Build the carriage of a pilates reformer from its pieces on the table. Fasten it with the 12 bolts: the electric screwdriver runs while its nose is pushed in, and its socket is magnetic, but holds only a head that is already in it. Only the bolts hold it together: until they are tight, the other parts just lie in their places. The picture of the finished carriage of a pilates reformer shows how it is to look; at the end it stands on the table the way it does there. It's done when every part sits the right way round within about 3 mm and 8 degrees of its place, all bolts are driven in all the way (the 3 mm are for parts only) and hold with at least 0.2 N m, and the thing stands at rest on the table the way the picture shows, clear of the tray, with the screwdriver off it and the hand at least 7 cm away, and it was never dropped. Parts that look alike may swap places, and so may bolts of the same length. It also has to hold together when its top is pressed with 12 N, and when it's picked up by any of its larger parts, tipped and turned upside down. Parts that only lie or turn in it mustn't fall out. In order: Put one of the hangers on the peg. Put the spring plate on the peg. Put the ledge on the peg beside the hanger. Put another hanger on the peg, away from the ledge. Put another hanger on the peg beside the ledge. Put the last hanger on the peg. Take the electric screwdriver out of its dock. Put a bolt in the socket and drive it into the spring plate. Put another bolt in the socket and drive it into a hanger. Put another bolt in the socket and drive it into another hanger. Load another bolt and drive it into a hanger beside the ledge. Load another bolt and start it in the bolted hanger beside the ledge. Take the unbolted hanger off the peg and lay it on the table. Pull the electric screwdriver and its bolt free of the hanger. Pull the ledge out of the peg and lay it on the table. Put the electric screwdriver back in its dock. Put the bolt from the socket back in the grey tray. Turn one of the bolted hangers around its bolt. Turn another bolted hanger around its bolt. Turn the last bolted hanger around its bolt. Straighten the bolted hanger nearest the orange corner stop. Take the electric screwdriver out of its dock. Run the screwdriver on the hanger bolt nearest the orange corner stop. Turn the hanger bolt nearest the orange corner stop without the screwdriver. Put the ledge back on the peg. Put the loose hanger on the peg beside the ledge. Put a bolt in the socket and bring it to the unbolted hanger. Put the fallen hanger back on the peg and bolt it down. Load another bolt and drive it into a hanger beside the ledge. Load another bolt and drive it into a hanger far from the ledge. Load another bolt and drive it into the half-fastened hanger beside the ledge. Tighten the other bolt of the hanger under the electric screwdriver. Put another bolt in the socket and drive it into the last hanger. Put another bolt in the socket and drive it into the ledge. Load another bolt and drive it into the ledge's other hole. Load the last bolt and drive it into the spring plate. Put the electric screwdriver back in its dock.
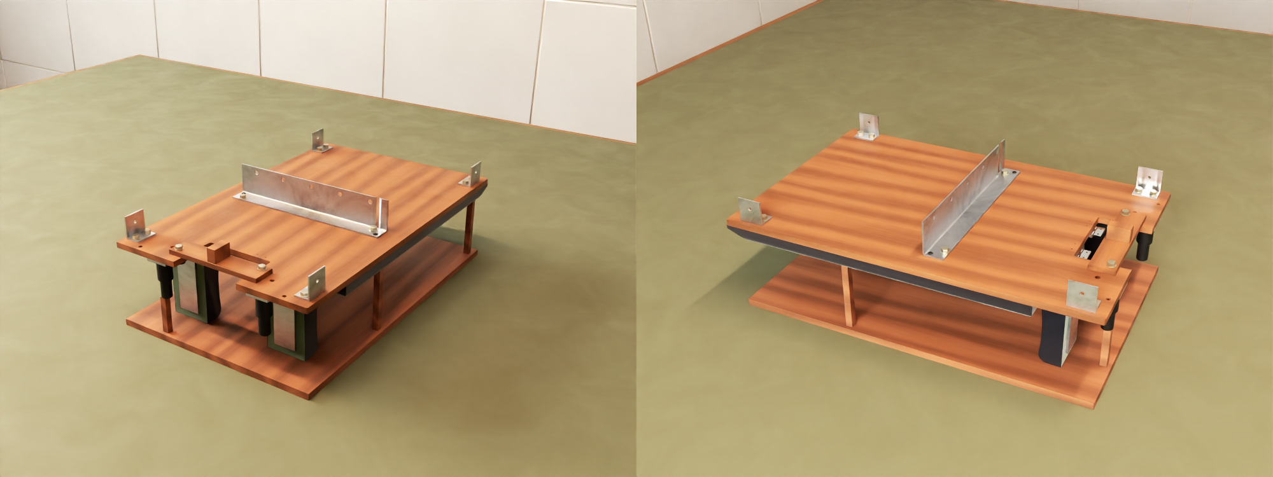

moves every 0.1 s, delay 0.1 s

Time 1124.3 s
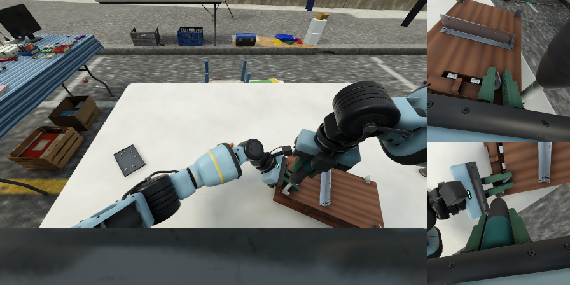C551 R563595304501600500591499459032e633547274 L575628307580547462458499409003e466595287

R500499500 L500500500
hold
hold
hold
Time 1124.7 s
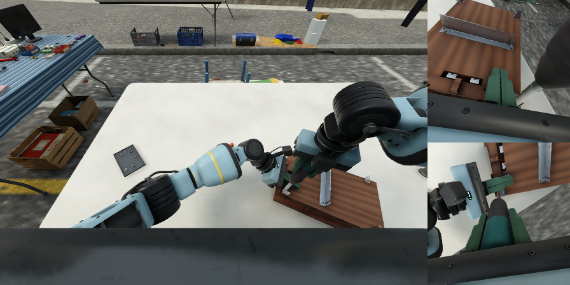C551 R563595304501600500591499459032e633547274 L575628307580547462458499409000e466595287

hold
hold
hold
hold
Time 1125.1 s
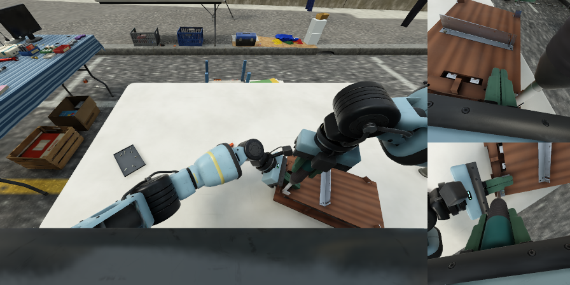C551 R563595304501600500591499459032e633547274 L575628307580547462458499409000e466595287

L500498500
L500496500
L500493500
L499490500
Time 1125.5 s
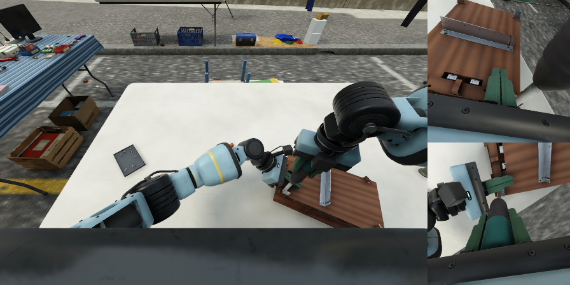C551 R563595304501600500591499459032e633547274 L575627307580547462458499409000e466594287

L496488502
L491489504
L486492506
L484495507
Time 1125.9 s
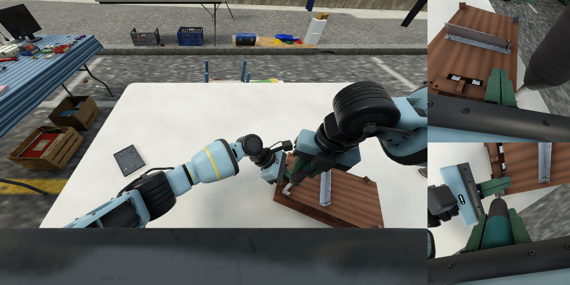C551 R563595304501600500591499459032e633547274 L571622309580547463458500409000e462594289

L486496507
L489497505
L492498504
L495499502
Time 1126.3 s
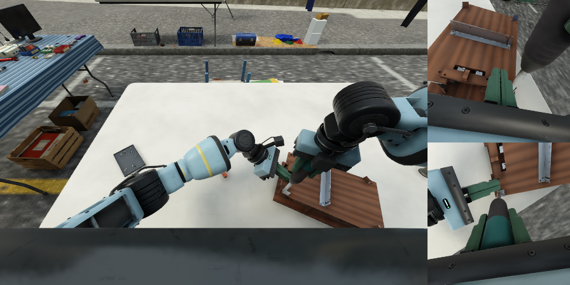C551 R563595304501600500591500459032e633547274 L566621311580547463458499409000e457594290

hold
L499500500
hold
hold
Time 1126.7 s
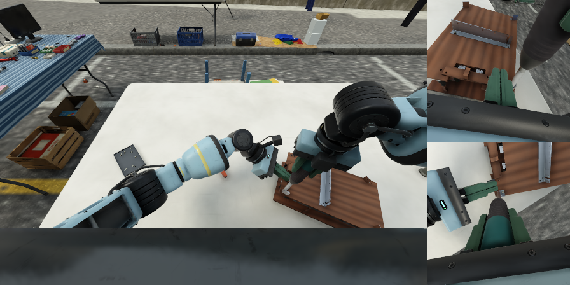C551 R563595304501600500591500459032e633547274 L566621311580547462458499409000e457594290

hold
hold
hold
hold
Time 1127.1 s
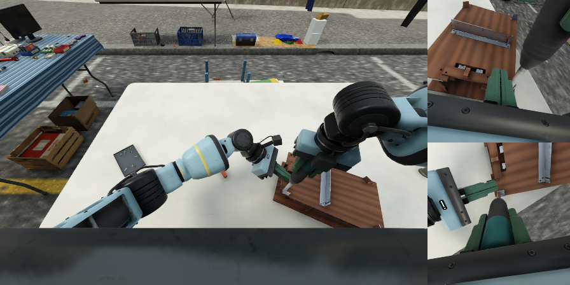C551 R563595304501600500591499459032e633547274 L566621311580547462458499409000e457594290

hold
hold
hold
hold
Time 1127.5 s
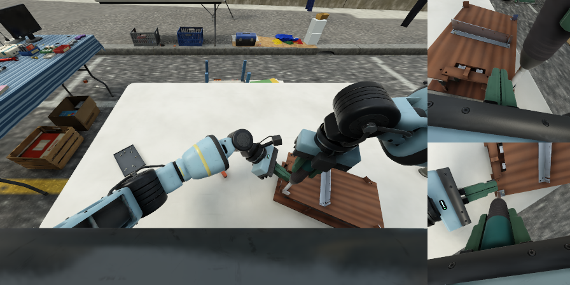C551 R563595304501600500591499459032e633547274 L566621311580547462458499409000e457595290

hold
hold
hold
hold
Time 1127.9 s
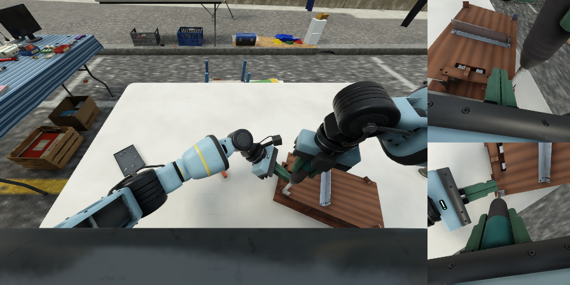C551 R563595304501600500591499459032e633547274 L566621311580547462458499409000e457594290

hold
hold
hold
hold
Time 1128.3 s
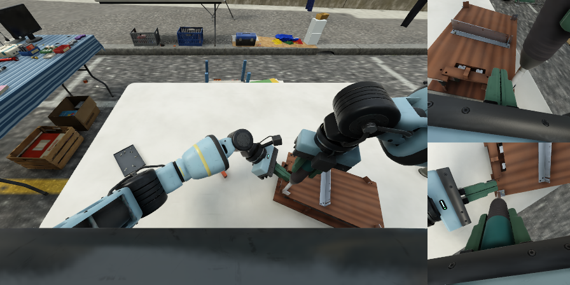C551 R563595304501600500591499459032e633547274 L566621311580547462458499409000e457595290

hold
hold
hold
hold
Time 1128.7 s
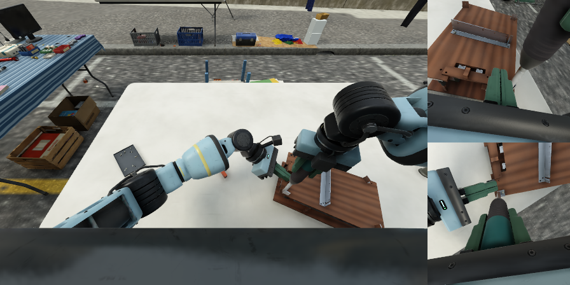C551 R563595304501600500591500459032e633547274 L566621311580547462458499409000e457594290

hold
hold
hold
hold
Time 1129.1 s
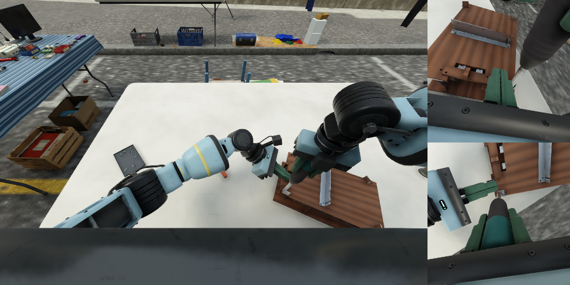C551 R563595304501600500591500459032e633547274 L566621311580547462458499409000e457594290

hold
hold
hold
hold
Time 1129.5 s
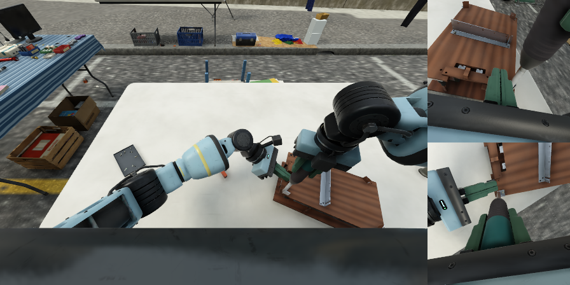C551 R563595304501600500591500459032e633547274 L566621311580547462458499409000e457594290

hold
hold
hold
hold
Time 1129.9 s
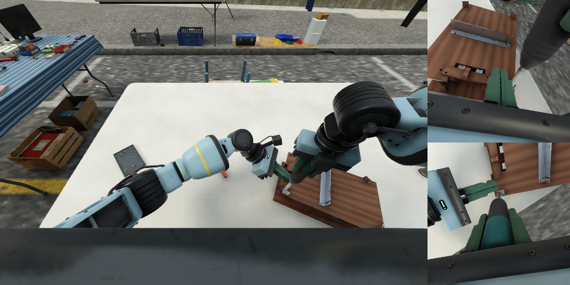C551 R563595304501600500591500459032e633547274 L566621311580547462458499409000e457594290

hold
hold
hold
hold
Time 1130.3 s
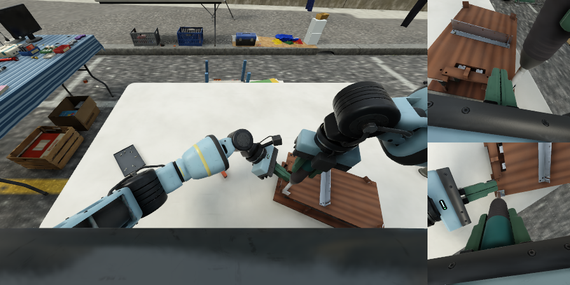C551 R563595304501600500591499459032e633547274 L566621311580547462458499409000e457594290

hold
hold
hold
hold
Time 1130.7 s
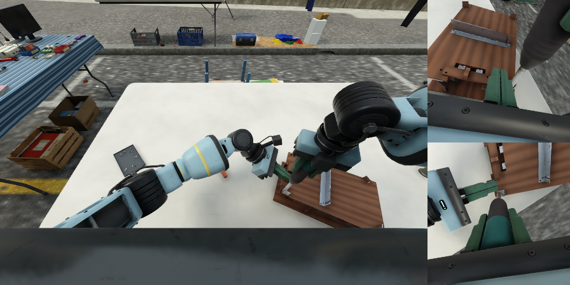C551 R563595304501600500591500459032e633547274 L566621311580547462458499409000e457594290

hold
hold
hold
hold
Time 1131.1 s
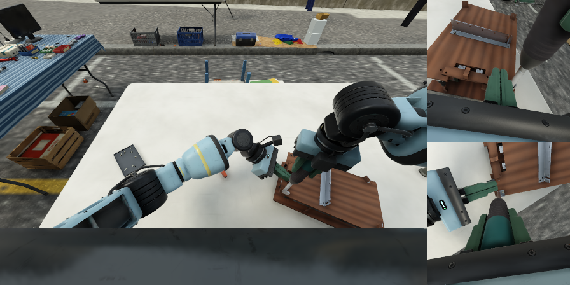C551 R563595304501600500591499459032e633547274 L566621311580547462458499409000e457594290

hold
hold
hold
hold
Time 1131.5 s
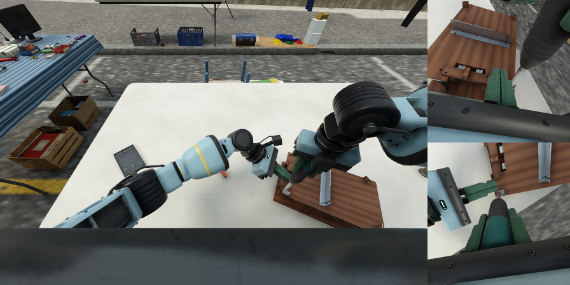C551 R563595304501600500591499459032e633547274 L566621311580547462458499409000e457594290

hold
hold
hold
hold
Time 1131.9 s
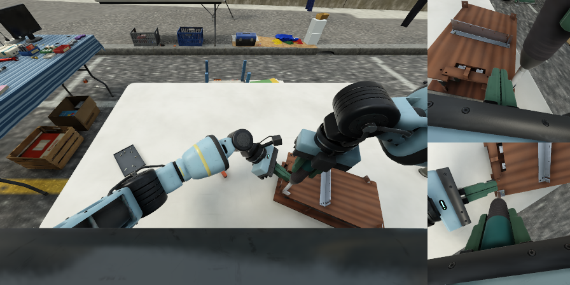C551 R563595304501600500591499459032e633547274 L566621311580547462458499409000e457594290

hold
hold
L498500501
L495500502
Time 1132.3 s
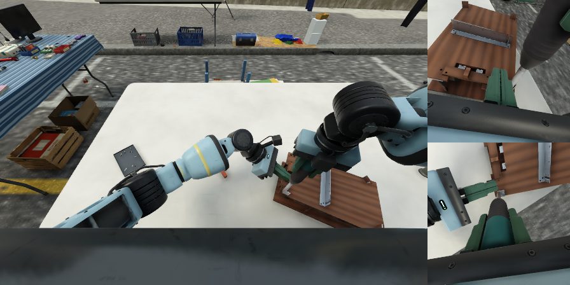C551 R563595304501600500591499459032e633547274 L565621311580547462458499409000e457595290

L489499505
L480499509e482499505
L470499510
L459502508
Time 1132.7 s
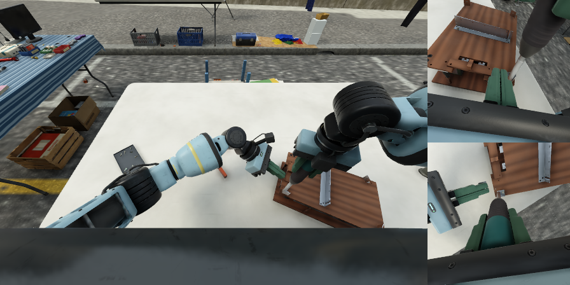C551 R563595304501600500591500459032e633547274 L557620315580547463458500409000e449595292

L453506503
L450510497
L450512492
L450515488
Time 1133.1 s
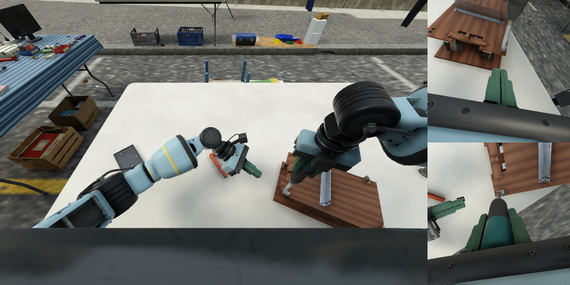C551 R563595304501600500591499459032e633547274 L536624314580547463458500409000e431600288

L451514488e455507483
Re501496499 L451514488
L450515488
L450514488
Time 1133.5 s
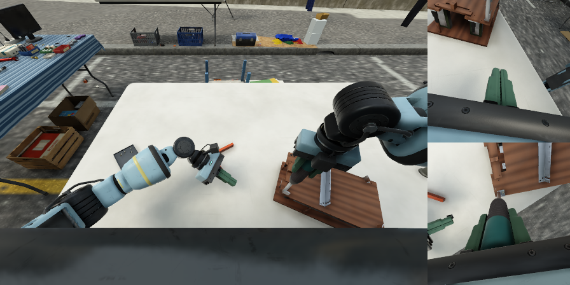C551 R563596304501600500591499459032e633546274 L512631309580547463458500409000e412602280

L452516488
L455519489
L463523490
L477525494
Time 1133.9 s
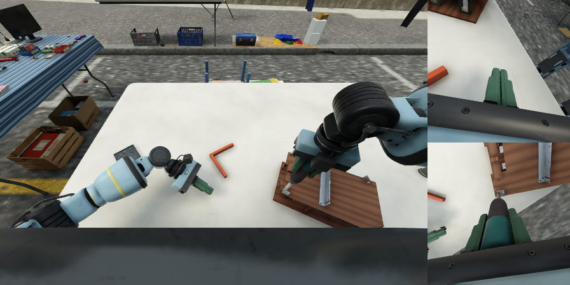C551 R563596304501600500591499459032e633546274 L495640304580547463458500409000e399603270

L489524497
L496518499
L499510500
L500505501
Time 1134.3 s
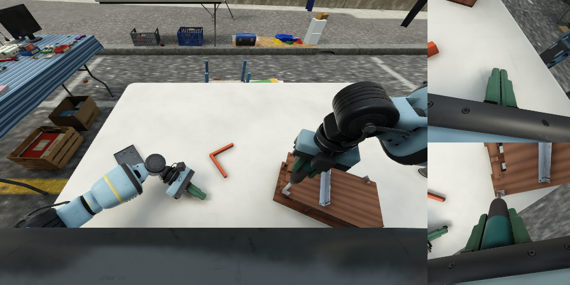C551 R563596304501600500591500459032e633546274 L493646304580546463458500409000e399604268

L500503501
hold
hold
hold
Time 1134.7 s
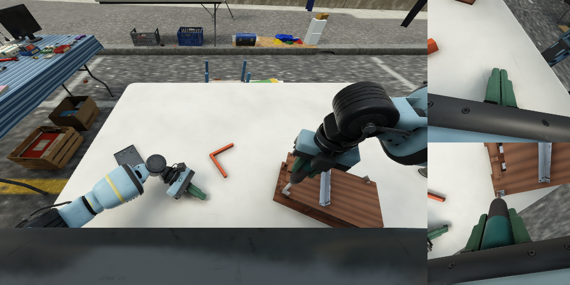C551 R563596304501600500591499459032e633546274 L493647304580547463458500409000e399605268

hold
hold
hold
hold
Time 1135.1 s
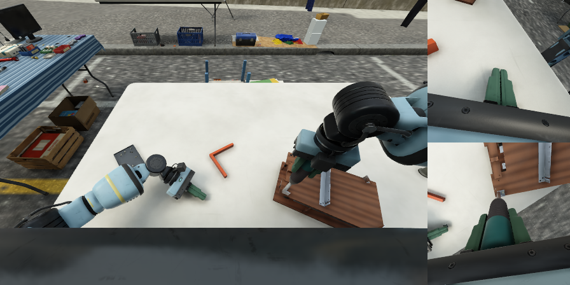C551 R563596304501600500591499459032e633546274 L493647304580547463458500409000e399605268

L500500499
hold
L500501500
L500501500
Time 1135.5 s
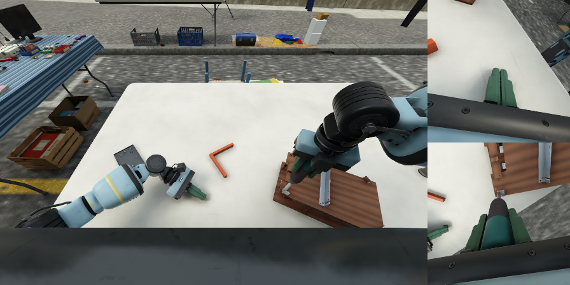C551 R563596304501600500591500459032e633546274 L493647304580547463458500409000e399605268

L500501500
L500501500
L500501500
L500502500
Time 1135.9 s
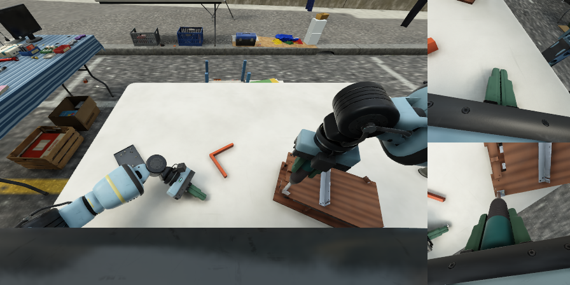C551 R563596304501600500591500459032e633546274 L493648304580547463458500409000e399605268

hold
L500501500
L500501500
hold
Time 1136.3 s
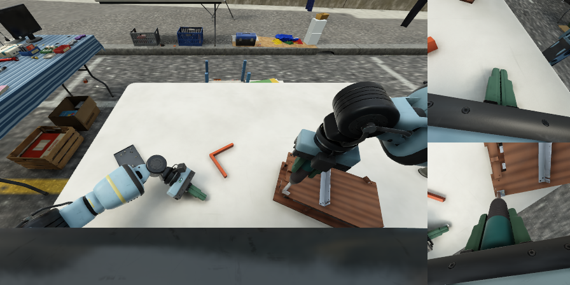C551 R563596304501600500591500459032e633546274 L493648304580547463458500409000e400605268

L500501500
L500502500
hold
L500500500
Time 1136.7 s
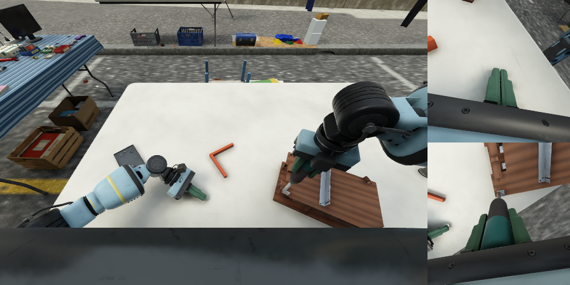C551 R563596304501600500591500459032e633546274 L493649304580547463458500409000e400605268

hold
hold
hold
hold
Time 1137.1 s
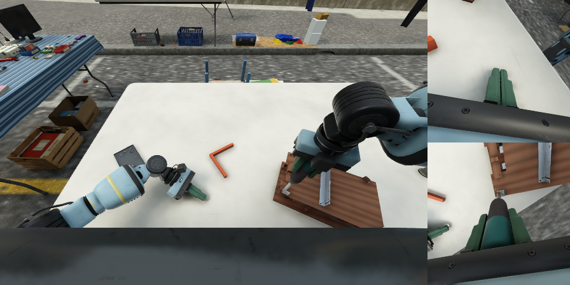C551 R563596304501600500591500459032e633546274 L493649304580547463458500409000e400605268

hold
hold
L500500500500500500514
hold
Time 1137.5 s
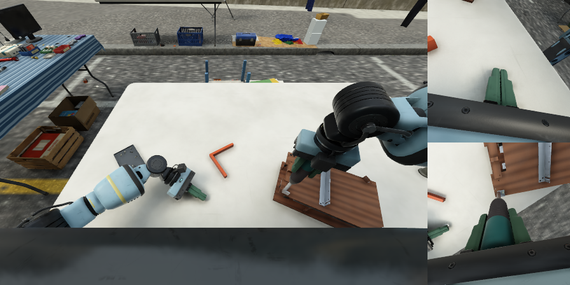C551 R563596304501600500591499459032e633546274 L493649304580547463458500409000e400605268

hold
hold
hold
L500500499
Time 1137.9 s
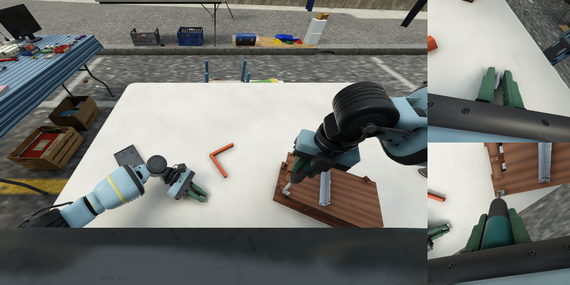C551 R563596304501600500591500459032e633546274 L493649304580547463458500409014e400605268

hold
hold
L500500500
hold
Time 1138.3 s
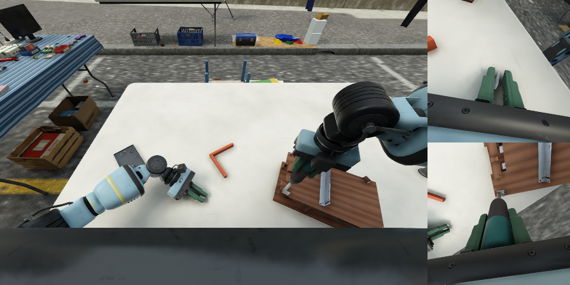C551 R563596304501600500591499459032e633546274 L493649304580547463458500409014e400605268

hold
L499500501
L497499501
L495498502
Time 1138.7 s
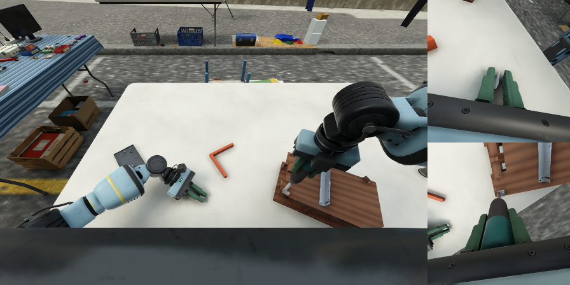C551 R563596304501600500591499459032e633546274 L492648304580547463458500409014e400605268

L492497503
L491493504
L491489504
L493485503
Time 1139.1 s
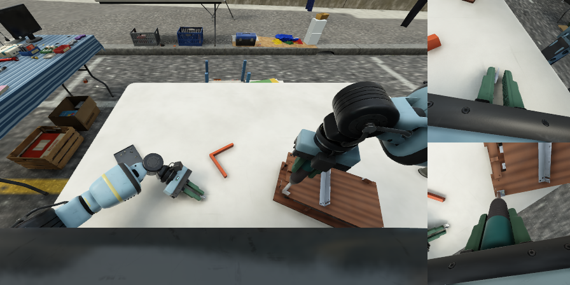C551 R563596304501600500591499459032e633546274 L489646306580547463458500409014e397603268

L496483502
L498484502
L498487501
L498491500
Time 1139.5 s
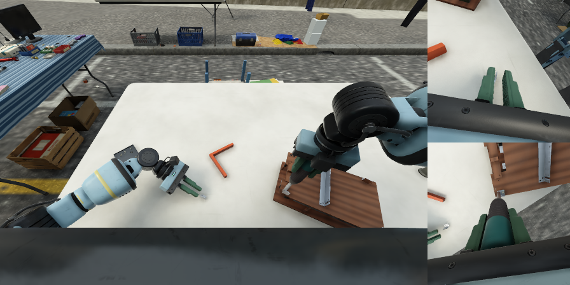C551 R563596304501600500591499459032e633546274 L487639307580547463458500409014e395601269

L499494500
hold
L500499501
hold
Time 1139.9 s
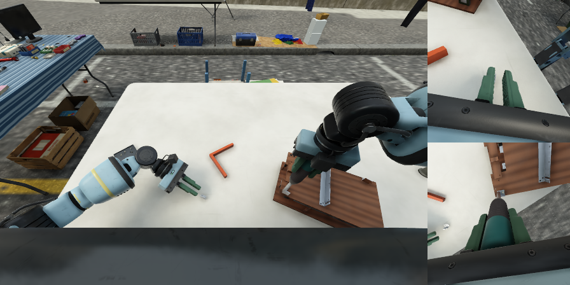C551 R563596304501600500591499459032e633546274 L487638307580547463458500409014e394601269

hold
hold
hold
hold
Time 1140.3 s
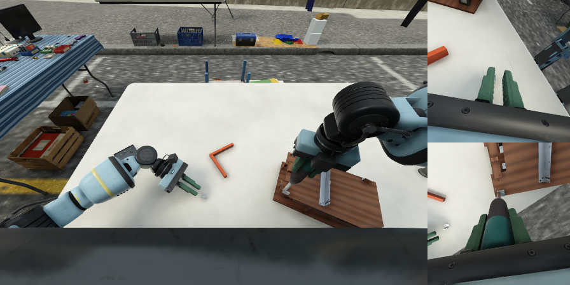C551 R563596304501600500591500459032e633546274 L487638307580547463458500409014e394601269

hold
hold
hold
hold
